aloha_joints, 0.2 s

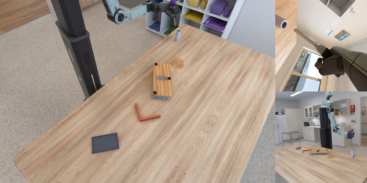R joints -10 12 75 -99 -71 19, 635 -161 294, -11 -99 -4, 96 -11 27, 0, tips 44 76 123, 27 49 78, 7 48 77, -13 45 71. Torso joints 777. Base. Camera -363 -1012 945, 37 51 -78, 81 -59 0
[-0.178, 0.216, 1.308, -1.732, -1.235, 0.338, 0.00, 0.044, 0.076, 0.123, 0.027, 0.049, 0.078, 0.007, 0.048, 0.077, -0.013, 0.045, 0.071, 0.777, 0.000, 0.000, 0.000]

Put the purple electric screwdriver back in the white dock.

[-0.162, 0.199, 1.358, -1.689, -1.115, 0.245, 0.00, 0.044, 0.077, 0.123, 0.027, 0.056, 0.071, 0.007, 0.056, 0.072, -0.014, 0.047, 0.068, 0.777, 0.000, 0.000, 0.000]
